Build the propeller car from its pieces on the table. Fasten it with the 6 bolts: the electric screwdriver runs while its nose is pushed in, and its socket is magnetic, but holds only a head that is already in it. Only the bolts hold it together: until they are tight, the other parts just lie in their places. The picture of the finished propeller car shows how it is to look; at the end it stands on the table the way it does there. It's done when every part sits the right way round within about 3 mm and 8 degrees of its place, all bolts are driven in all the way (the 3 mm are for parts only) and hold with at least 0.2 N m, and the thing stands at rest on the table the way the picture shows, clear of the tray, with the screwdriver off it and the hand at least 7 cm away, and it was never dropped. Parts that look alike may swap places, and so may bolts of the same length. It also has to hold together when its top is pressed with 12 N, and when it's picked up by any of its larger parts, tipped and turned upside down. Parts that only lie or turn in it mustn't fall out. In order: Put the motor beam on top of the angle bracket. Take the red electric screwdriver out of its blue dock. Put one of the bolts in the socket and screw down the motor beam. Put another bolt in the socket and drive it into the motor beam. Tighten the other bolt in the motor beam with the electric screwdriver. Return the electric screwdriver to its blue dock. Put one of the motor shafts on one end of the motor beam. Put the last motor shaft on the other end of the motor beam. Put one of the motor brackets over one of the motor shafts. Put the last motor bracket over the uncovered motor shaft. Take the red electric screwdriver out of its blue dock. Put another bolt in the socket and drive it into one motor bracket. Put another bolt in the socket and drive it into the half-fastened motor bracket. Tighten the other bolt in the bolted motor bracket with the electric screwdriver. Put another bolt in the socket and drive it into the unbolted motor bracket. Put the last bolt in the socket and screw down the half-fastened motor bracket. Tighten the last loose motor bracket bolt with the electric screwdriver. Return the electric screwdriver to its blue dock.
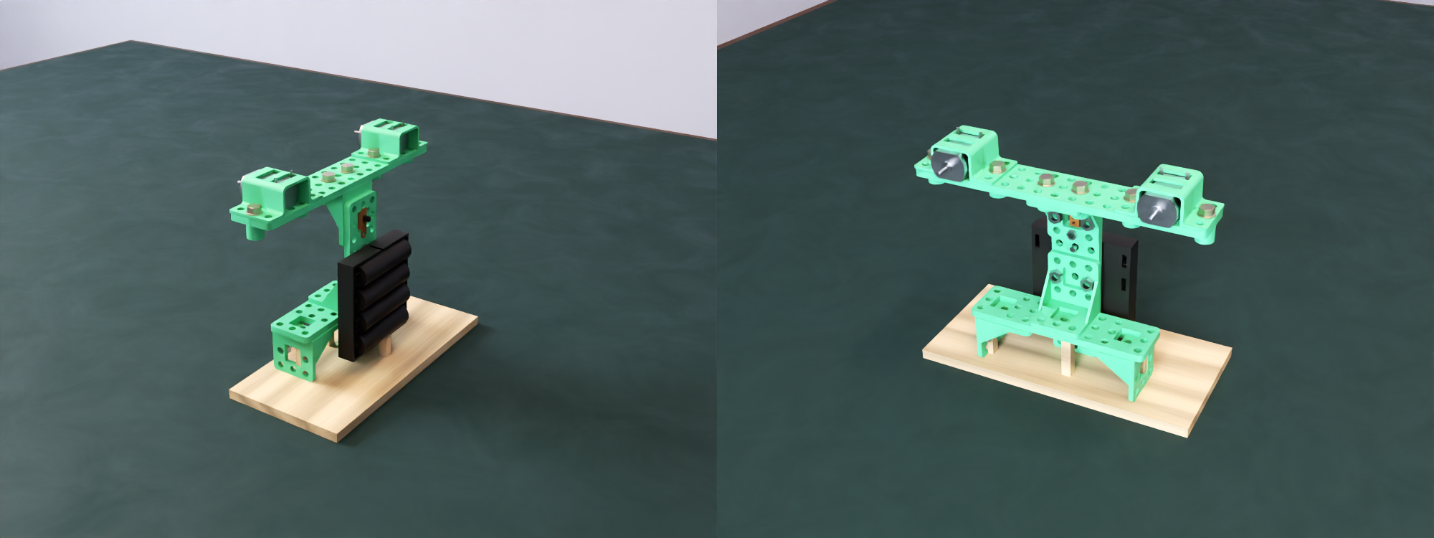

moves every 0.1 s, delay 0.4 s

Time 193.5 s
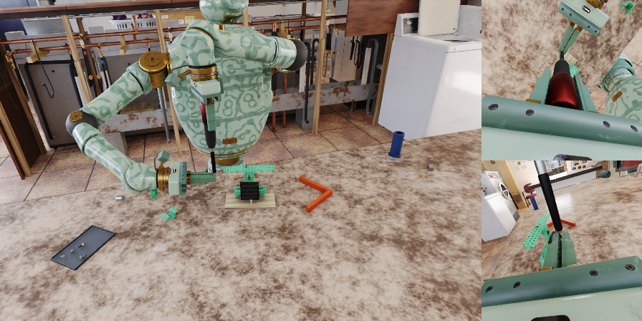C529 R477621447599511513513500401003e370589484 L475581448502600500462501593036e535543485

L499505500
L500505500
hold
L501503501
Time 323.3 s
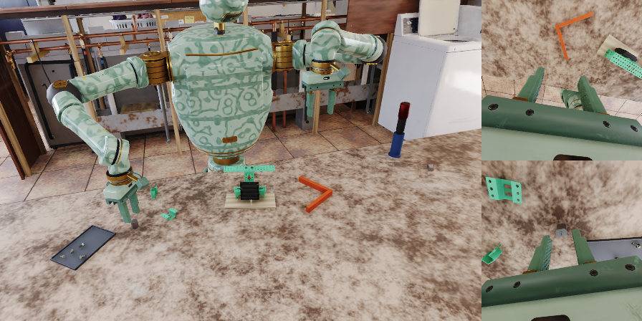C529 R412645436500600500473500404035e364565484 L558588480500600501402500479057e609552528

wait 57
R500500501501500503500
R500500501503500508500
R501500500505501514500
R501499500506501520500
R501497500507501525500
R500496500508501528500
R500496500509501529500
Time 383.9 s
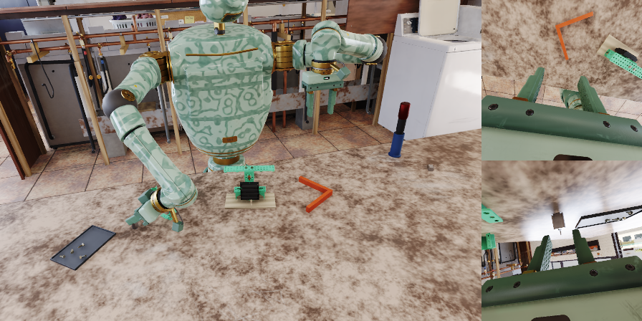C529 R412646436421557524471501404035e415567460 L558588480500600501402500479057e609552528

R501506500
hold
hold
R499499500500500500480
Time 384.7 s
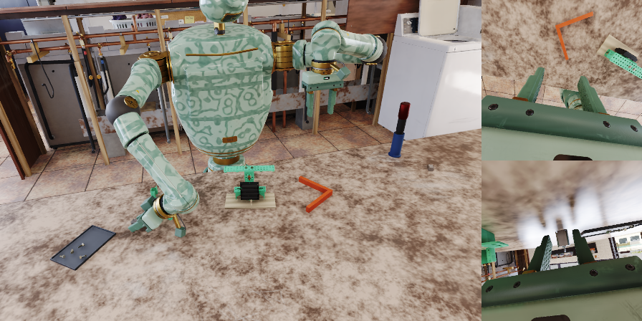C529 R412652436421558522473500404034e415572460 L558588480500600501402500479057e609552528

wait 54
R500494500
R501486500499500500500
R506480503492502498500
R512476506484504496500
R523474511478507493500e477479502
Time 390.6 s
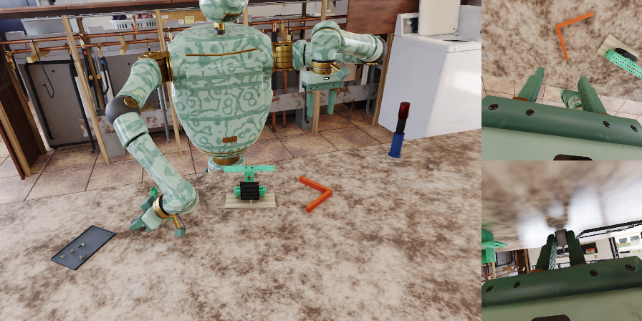C529 R412652436421558522473500404019e415572460 L558588480500600501402500479057e609552528

R534474516473509490500
R541474520470511488500
R544475522470512486500
R545477521472513484500
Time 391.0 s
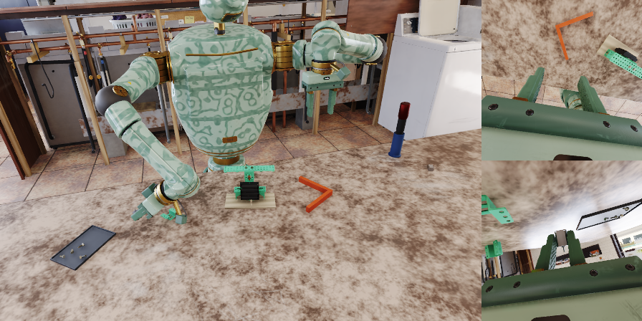C529 R416643437425564514470485406019e411564460 L558588480500600501402500479057e609552528

R545479521473514483500e506492499
R546481522475515481500e513490498
R548481524476515479500e518489497
R550482524477515478500e525488497
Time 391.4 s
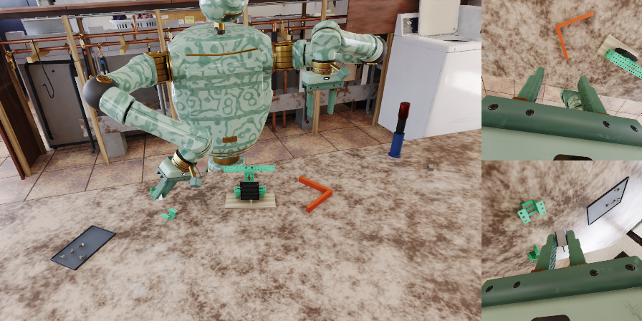C529 R434632446439579493450455426019e403558461 L558588480500600501402500479057e609552528

R552483523479515476500e532486498
R552485523481516475500e535485499
R550488524483516474500e538486501
R545492522486513475500e538488503
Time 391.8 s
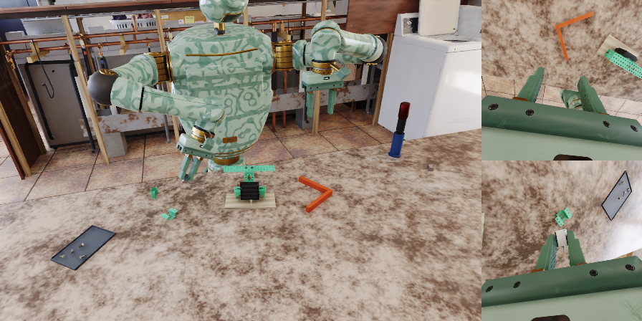C529 R454624456460587471423451459019e408554460 L558588480500600501402500479057e609552528

R539497519489511478500e535491505
R528503514492508483500e528496505
R517507508495505488500e518498504
R506508504498503493500
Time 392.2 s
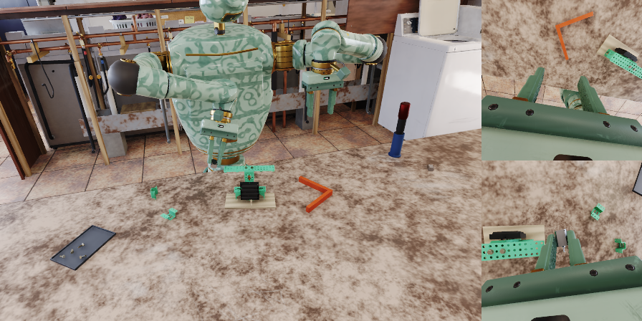C529 R476618466484587453403477491019e423547460 L558588480500600501402500479057e609552528

hold
R500500500
hold
hold
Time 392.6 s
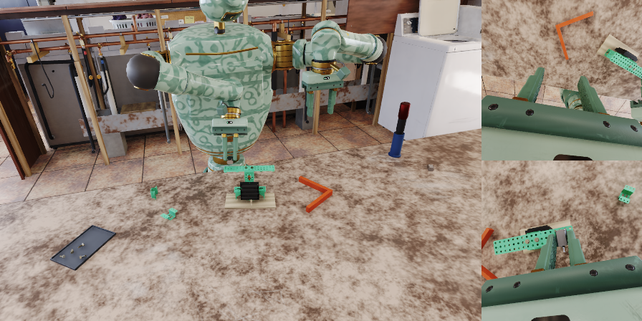C529 R486620471497583444400498503019e435545462 L558588480500600501402500479057e609551528

hold
hold
hold
hold
hold
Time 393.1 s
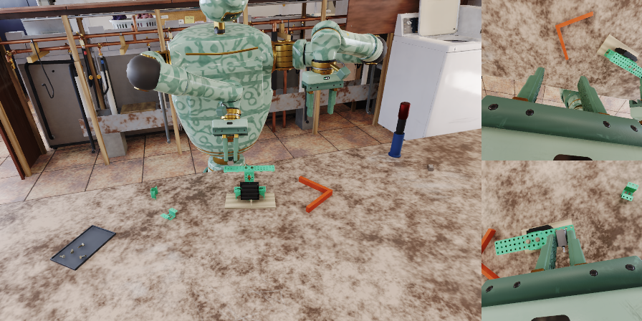C529 R486621471498583445400500503019e435545462 L558588480500600501402500479057e609551528

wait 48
R500501500499499501500
R500504499499499504500e510495503
R500506498499499505500
R501506498499500504500e511495503
R500505499
R500504500
R499503501
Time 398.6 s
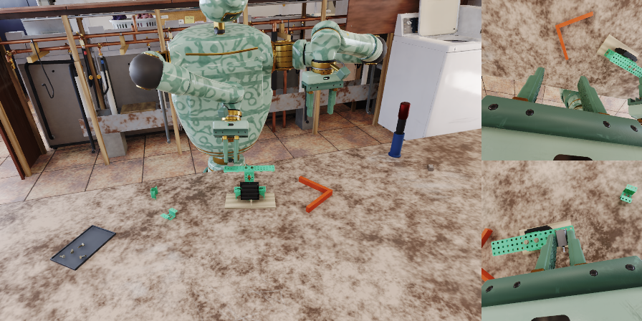C529 R486622470495583444400496502019e437545462 L558588480500600501402500479057e609551528

hold
hold
hold
hold
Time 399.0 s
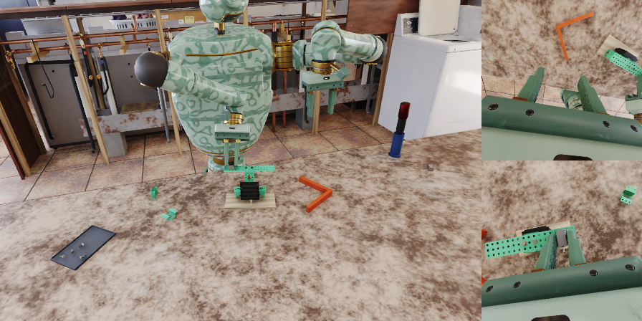C529 R487624469493582443400494503019e440544463 L558588480500600501402500479057e609552528

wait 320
R500501500500499500515
R500501500500499500512
hold
hold
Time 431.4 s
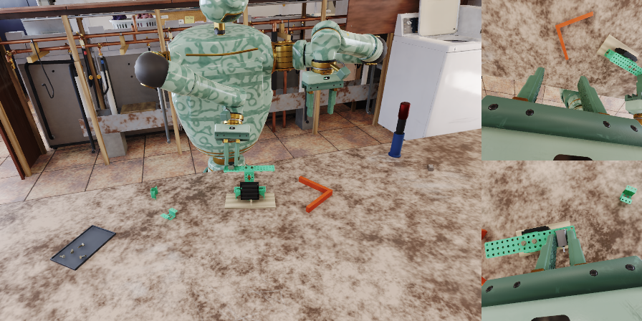C529 R486624470493582443400494503019e440544463 L558588480500600501402500479057e609552528

hold
hold
R500499500
R499492500
R498485500501502500500
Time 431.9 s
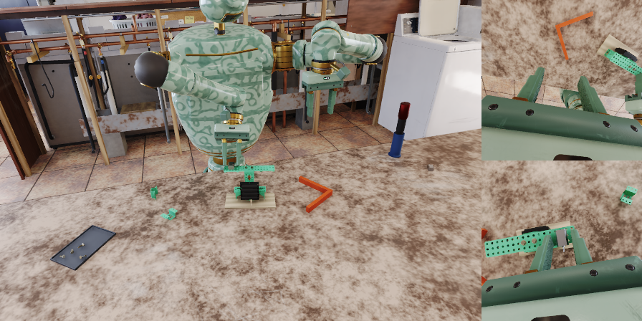C529 R486624470494582443400494502031e440544463 L558588480500600501402500479057e609552528

R497481500502506499500
R494482498504511497529
R486490494506517496500
R477498489508523496500
R471506486509530495500
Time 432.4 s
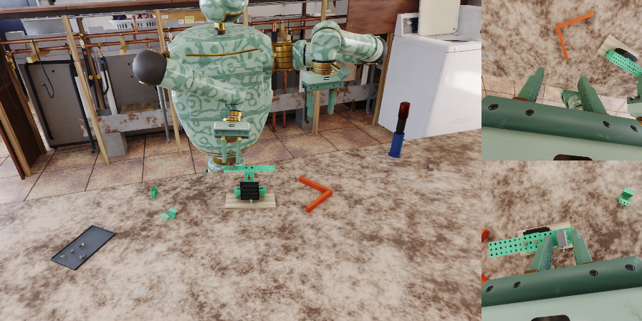C529 R486621469493582443400494503031e439542463 L558588480500600501402500479057e609552528

R467510486509535495500
R466512486508536497500
R466513487507537500500
R467515487506537502500
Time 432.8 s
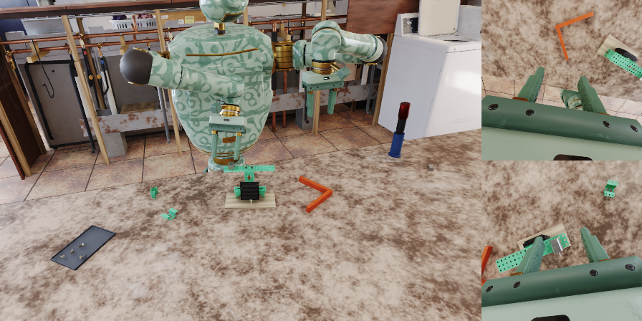C529 R481616467485587453404498527060e430542461 L558588480500600501402500479057e609552528

R467516487505537504500
R468518487503537506500
R470519487502536508500
R471520488501535510500
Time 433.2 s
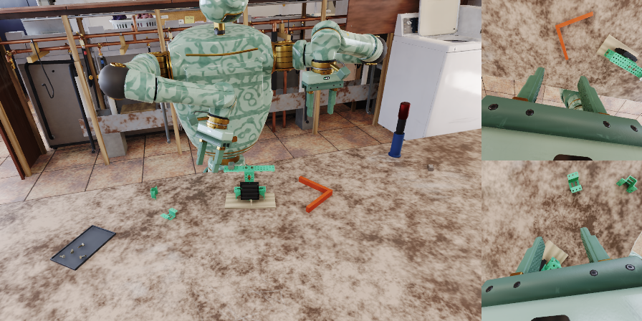C529 R467621461470593477431496572060e415551460 L558588480500600500402500479057e609552528

R471520489500535511500
R472522489499535514500
R474523490499533516500
R478523492499529516500
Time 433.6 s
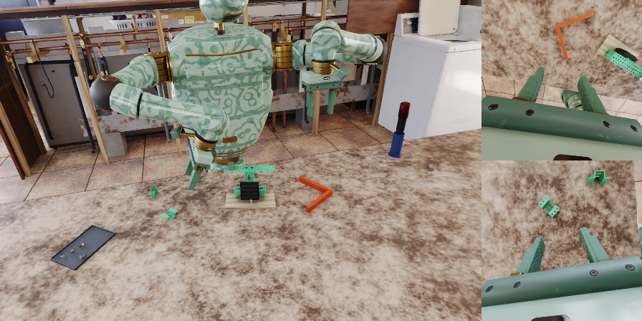C529 R453629456457590503481487597060e408559460 L558588480500600500402500479057e609552528

R484520493498524514500
R491516496498517511500
R495511499498510508500
R498506500499505504500
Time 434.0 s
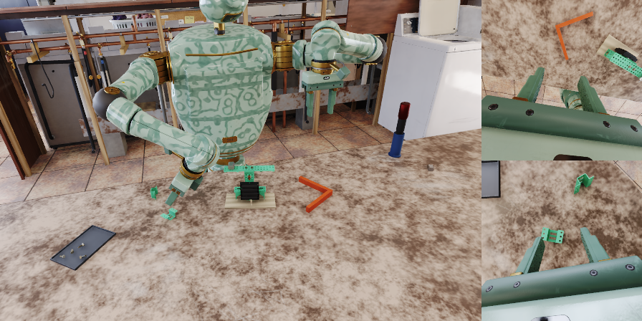C529 R442639451448580529535489593060e409566460 L558588480500600500402500479057e609552528

hold
hold
hold
hold
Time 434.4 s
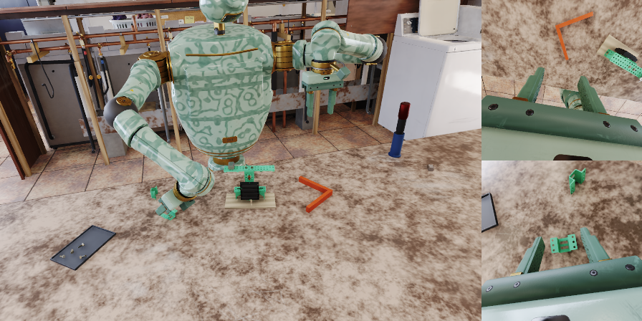C529 R437646448444571543560499580060e414573460 L558588480500600501402500479057e609552528

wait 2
R499499501
R496499503 B502503500
R493499504 B505506500
R492500504 B507508500
R491500504 B507508500
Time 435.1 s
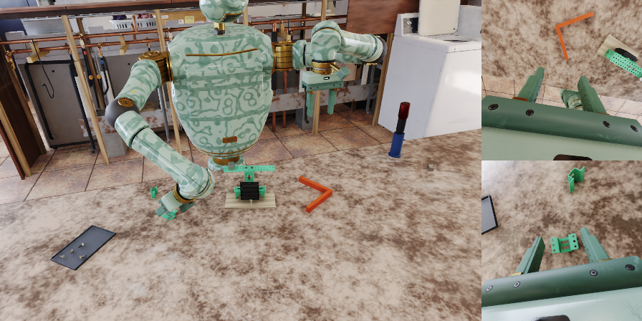C529 R437647448444571543561500579060e415573460 L558588480500600501402500479057e609552528

R491500505 B506508500
R493499504 B505506500
hold
hold
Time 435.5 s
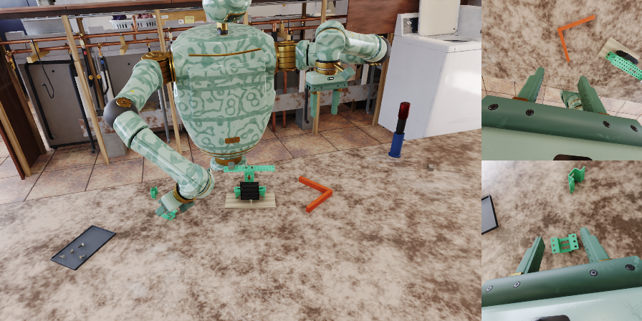C529 R437647448444571543561500579060e414573459 L561588479500600501402500479057e612552527

hold
hold
hold
R500500501
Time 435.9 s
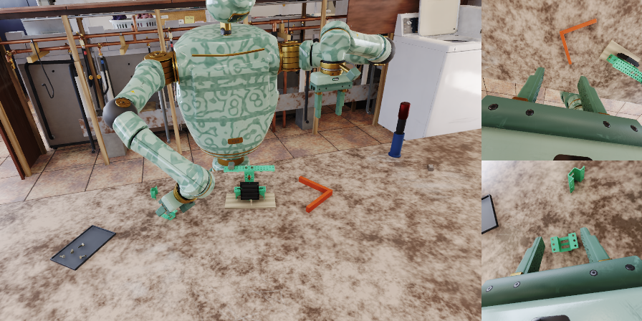C529 R437647448444571543561500579060e414573458 L563588477500600501402500479057e615552525

hold
hold
hold
hold
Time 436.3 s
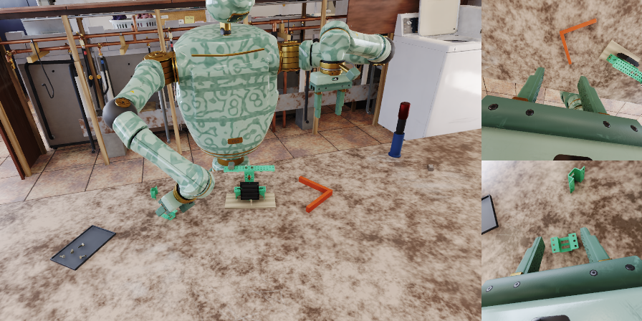C529 R437647448444571543561500579060e414573458 L563588477500600501402500479057e615552525

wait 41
L500500501500500500479
L505502502500496500500
L512506503501491500500
L524512505501485499500
L534517507502478498500
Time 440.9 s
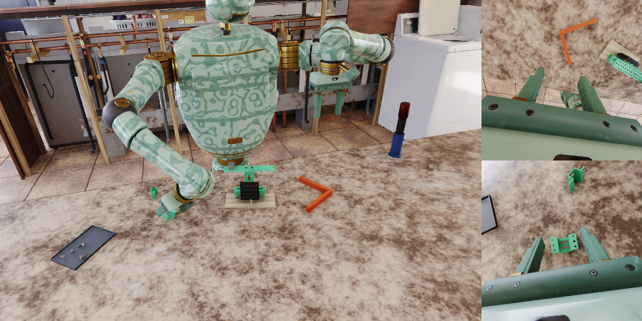C529 R437647448444571543561500579060e414573458 L563588478500600501402500479057e615552525

L542521510503472498500
L546522512503469498500
L548522513502467497500
L549522513502467496500
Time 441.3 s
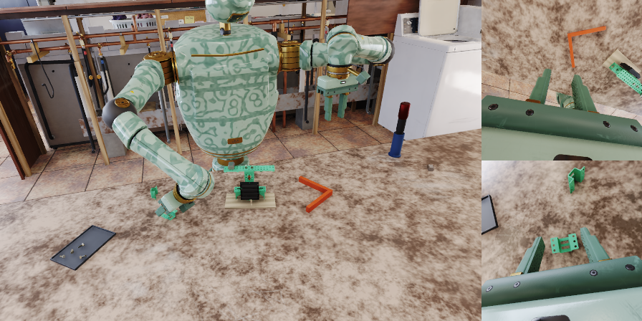C529 R437647448445571543561500579060e414573458 L571592479501600502407502463036e617553530

L549522512502467496500
L549521512502468496500
L548522512502468495500
L548524511502467494500
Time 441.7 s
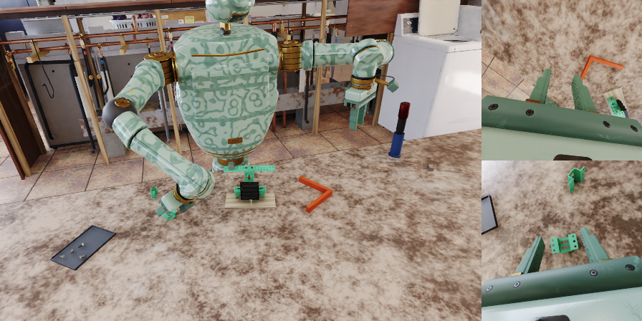C529 R437647448445571543561500579060e414573458 L591602484502600507435506424036e621557543

L549525510502467494500
L548525511501468494500
L548524511501468493500
L548523510501468493500
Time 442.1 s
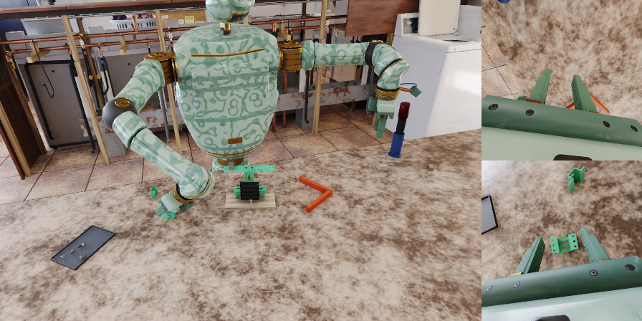C529 R437647448445571543561500579060e414573458 L613612489504599511479512403036e623559554

L548524509501468493500
L549525509501468492500
L548526509500468492500
L545528508500468491500
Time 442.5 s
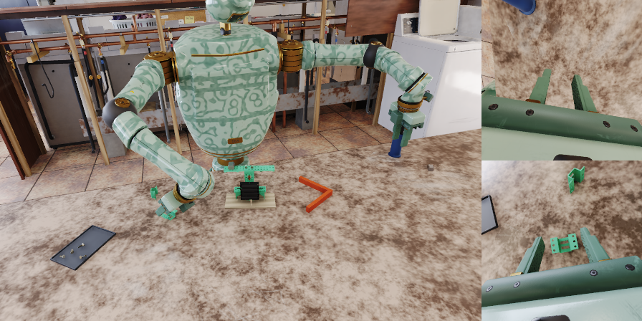C529 R437647448445571543561500579060e414573458 L634623495506598516528514405036e623561557

L541528508500470491500e497509477
L536528507500473492500
L526524505500479493500
L514520502500485494500
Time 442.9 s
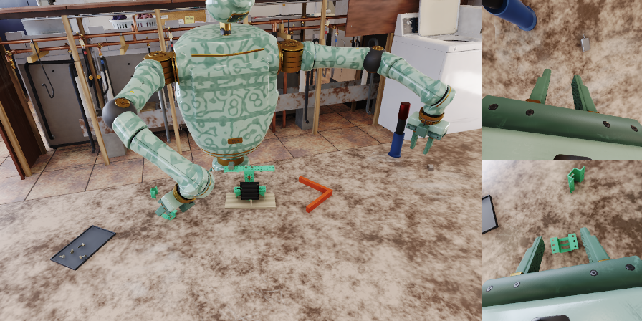C529 R437647448444571543561500579060e414573458 L655634499507598521571510430036e622564553

L506512500499492496500
hold
hold
L499499499500500500500
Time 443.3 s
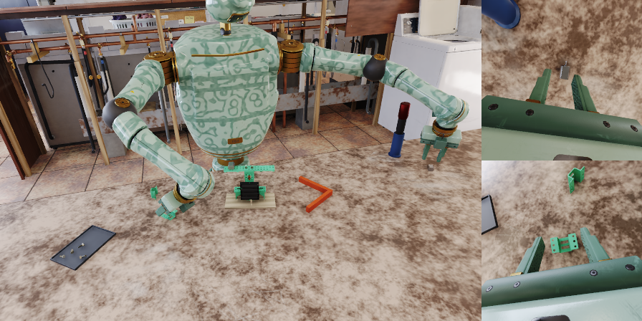C529 R437647448444571543561500579060e414573458 L668646503508596525592502461036e620570542

hold
hold
hold
hold
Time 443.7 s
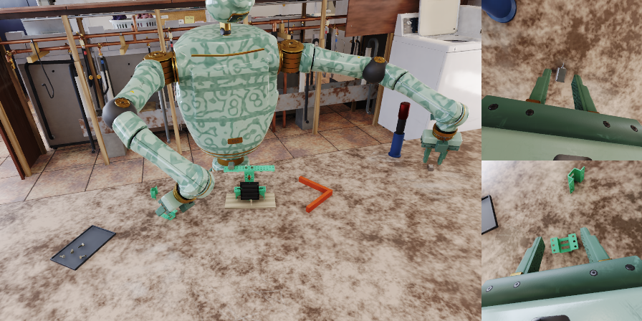C529 R437647448444571543561500579060e414573458 L669648503510596525594500465036e620571540

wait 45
L500504501
L501509501499499500500
L501512500
L500512499500500501500
L499510500
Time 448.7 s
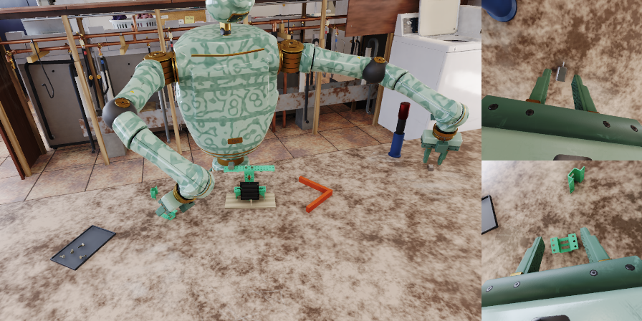C529 R437647448444571543561500579060e414573458 L669648503509596525594500465036e619571540

L500507501
L500503501
hold
hold
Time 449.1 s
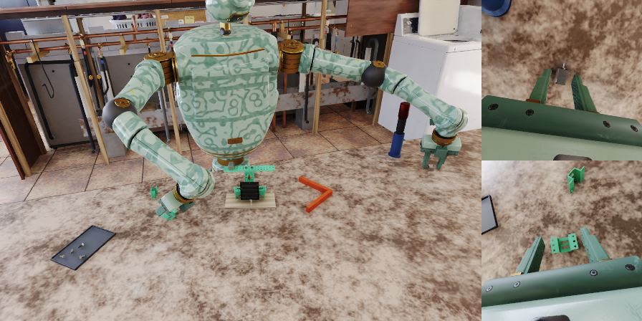C529 R437647448444571543561500579060e414573458 L670653503508597525594501466036e618574537

L500499501500500500480
hold
hold
L500500500
